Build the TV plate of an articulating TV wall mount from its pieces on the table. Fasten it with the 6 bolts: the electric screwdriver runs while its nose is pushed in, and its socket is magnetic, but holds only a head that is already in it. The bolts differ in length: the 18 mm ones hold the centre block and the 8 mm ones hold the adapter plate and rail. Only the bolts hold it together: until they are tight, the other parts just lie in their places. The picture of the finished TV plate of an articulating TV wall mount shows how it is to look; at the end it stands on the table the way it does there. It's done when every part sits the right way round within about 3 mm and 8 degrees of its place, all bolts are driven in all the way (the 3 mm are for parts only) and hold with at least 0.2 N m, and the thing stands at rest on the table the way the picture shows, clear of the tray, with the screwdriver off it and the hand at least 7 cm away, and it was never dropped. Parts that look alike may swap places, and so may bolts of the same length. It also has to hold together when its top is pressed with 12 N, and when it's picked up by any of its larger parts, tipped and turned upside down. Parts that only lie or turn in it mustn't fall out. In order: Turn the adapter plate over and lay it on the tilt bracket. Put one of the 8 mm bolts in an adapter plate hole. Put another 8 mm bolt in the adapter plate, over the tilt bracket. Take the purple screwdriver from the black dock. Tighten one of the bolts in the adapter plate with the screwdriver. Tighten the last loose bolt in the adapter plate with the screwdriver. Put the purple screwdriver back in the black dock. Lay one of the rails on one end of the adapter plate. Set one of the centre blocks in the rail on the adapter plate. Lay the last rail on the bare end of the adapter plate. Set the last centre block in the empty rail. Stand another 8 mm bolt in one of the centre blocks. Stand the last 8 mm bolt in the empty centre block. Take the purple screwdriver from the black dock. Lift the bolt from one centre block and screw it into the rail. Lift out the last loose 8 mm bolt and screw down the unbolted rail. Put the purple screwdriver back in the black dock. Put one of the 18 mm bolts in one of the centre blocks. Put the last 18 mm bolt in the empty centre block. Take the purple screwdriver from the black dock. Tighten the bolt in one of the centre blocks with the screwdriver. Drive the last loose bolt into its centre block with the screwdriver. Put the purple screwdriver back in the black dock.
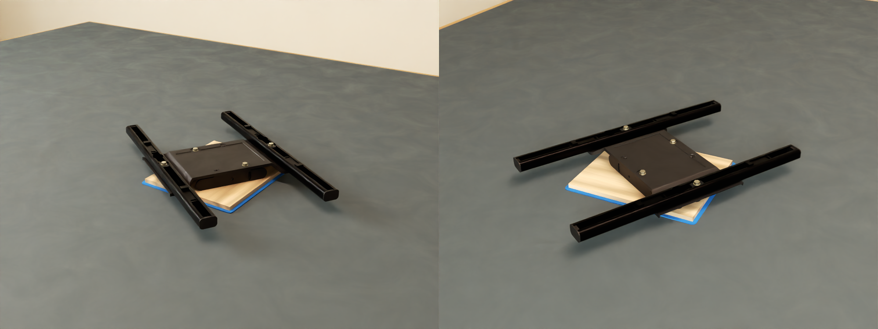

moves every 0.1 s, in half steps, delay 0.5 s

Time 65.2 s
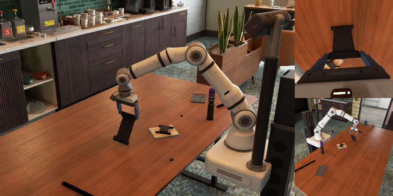C523 R476696655511598516419500559104e556607637

R498498497536500475500
R498500497536500475500
R498498497535500476500
R497498495530500480500
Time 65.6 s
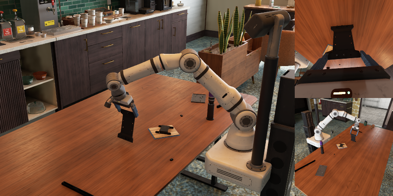C523 R475692654529587539419500559104e548614631

R497502495525500483500
R490512485516498489500
R482522471
R469532456497500502500
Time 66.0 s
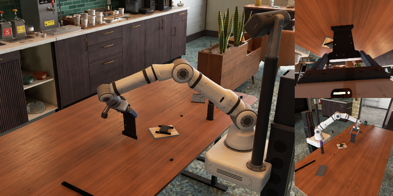C523 R475692654544566560419500559104e537628624

R461534447488500508500
R459538441480500514500
R460542438474500518500
R464548445469500522500
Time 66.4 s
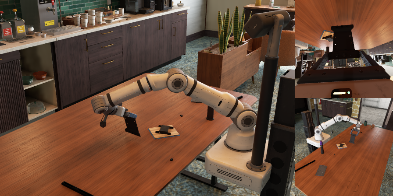C523 R473692652550552569419500559104e533635621

R467554452465500524500
R473556458465500524500
R477560463465502524500
R481560469465502524500
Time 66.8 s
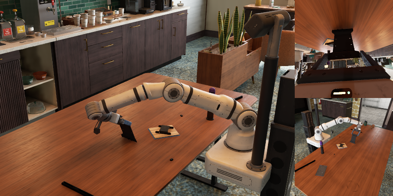C523 R466699642548558566419500559104e528645617

R484554477465500524500
R489550484469500522500
R489550488470500520500
R492548491475500517500
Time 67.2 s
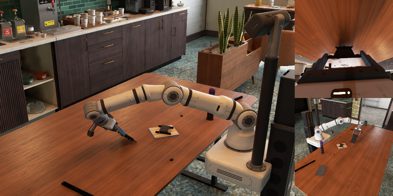C523 R459709632537577551419500558104e528647616

R495540493483500514500
R498530497488500511500
R500524500492502506500
R501518502495502503500
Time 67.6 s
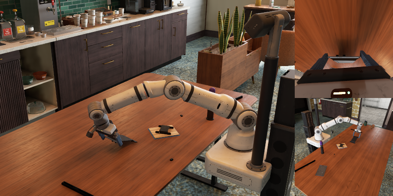C523 R455721626523593530419501559104e530640620

R502514499
R501506497498500501500
hold
hold
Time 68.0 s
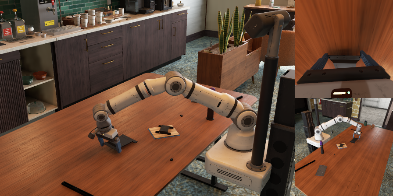C523 R454728625515597521419500558104e531637621

hold
hold
hold
R500500500500500500514
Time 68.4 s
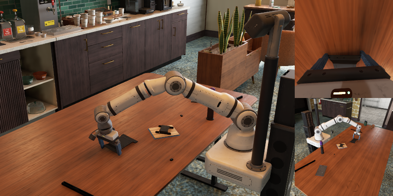C523 R454731625513597518419500559103e531637622

hold
hold
hold
hold
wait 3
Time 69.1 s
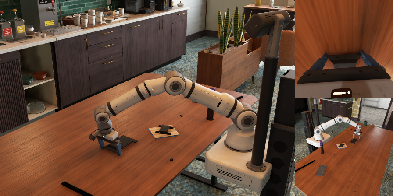C523 R454731625513597518419500559110e531638622

hold
hold
hold
hold
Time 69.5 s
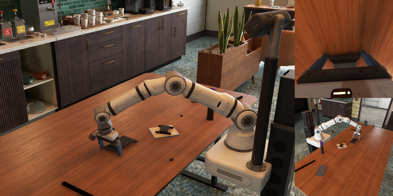C523 R454732625513597518419500559110e531638622

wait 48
R500496500
R500488500
R500476500
R503464505
R510458515498500501494
R522460531
R532462546498500501500
R539458560497500502504
R543454562495500503500
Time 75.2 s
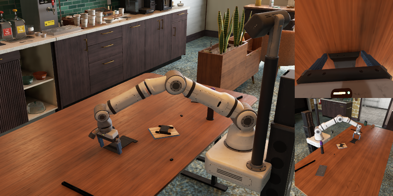C523 R454729625513597518419500559110e532637622

R541456559
R532468546498500501500
R522486531
R514502517
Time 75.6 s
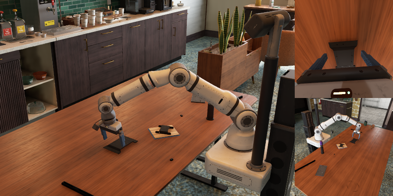C523 R459721632512598517419500559110e536629625

R506510505500500500500
R501510502
hold
hold
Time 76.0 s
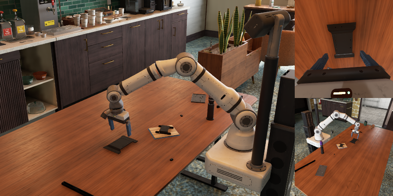C523 R466713642510598514419500559104e545618632

hold
hold
hold
hold
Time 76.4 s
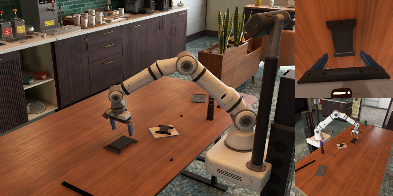C523 R467715644510598514419500559104e546617633

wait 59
R499504496498500501494
R495522489490500507500
R490542482482502513500
R489554484479502515500
R491554487482500513500
R495546493488500508500
R499536498
R499524498
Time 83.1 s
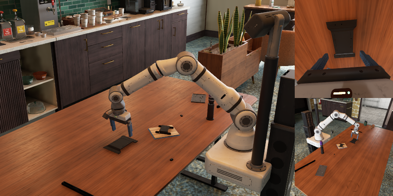C523 R467717642507599510419500559098e545617633

R502518499
R502508499
hold
hold
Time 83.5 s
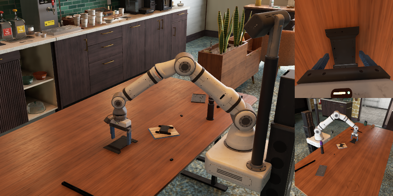C523 R465727640500600500419500559098e544619635

hold
hold
hold
hold
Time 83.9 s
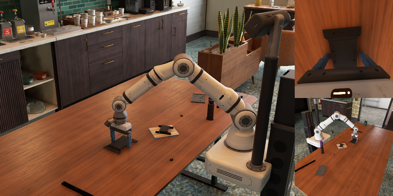C523 R465731640500600500419500559098e543620635

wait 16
R500500500500500500460
R500500500500500500460
R500500500500500500460
R500500500500500500460
R500500500500500500460
R500500500500500500490
R500500500500500500490
R500500500500500500490
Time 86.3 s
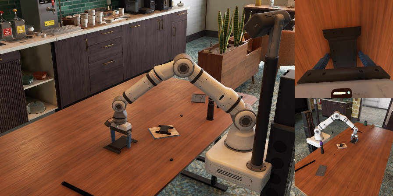C523 R465731640500600500419500559090e543620635

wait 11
R500498500
R500488500
R502476499
R507462503500504500500
R516456509500508500500
R534462520500518500500
R552474532500528500500
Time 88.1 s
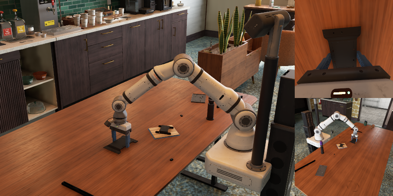C523 R465730640500600500419500559080e543620635

R570480544499540498500
R580480552499546498500
R586478555500550500500
R588480556502552499500
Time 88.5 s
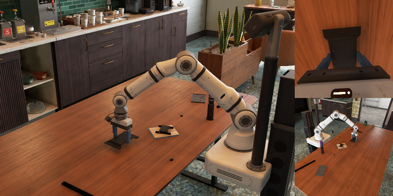C523 R467724641500600500422500562080e546617635

R586486557502552499500
R586496557499552498500
R586502557500550500500
R587504559502550499500
